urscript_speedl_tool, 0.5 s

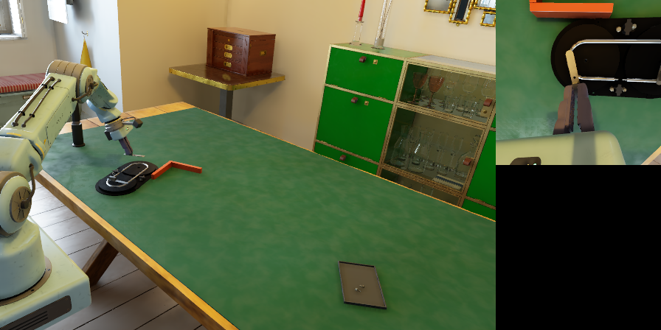R -383 571 1293, 42 91 -3, -8 0 -100, 6. Base. Camera 640, 3 42 91, 100 -8 0

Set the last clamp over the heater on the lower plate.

speedl(in_tool([0.016, 0.028, 0.060, -0.17, 0.00, 0.34]), a=5)
rq_move(242)
set_base([0.000, 0.000, 0.000])
